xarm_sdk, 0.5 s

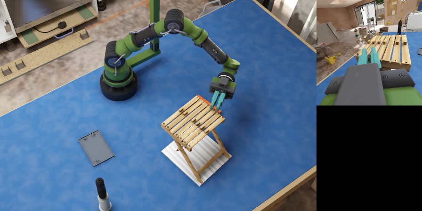R 445 171 222, 56 -83 2, -83 -56 1, 12. Camera 1139 -574 1605, -48 33 -81, 57 82 0
arm.set_servo_cartesian([444.7, 171.0, 222.4, 36.7, -88.7, 87.2])
arm.set_gripper_position(109)

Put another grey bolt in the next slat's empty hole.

arm.set_servo_cartesian([386.5, 141.4, 253.0, 150.8, -83.7, -35.9])
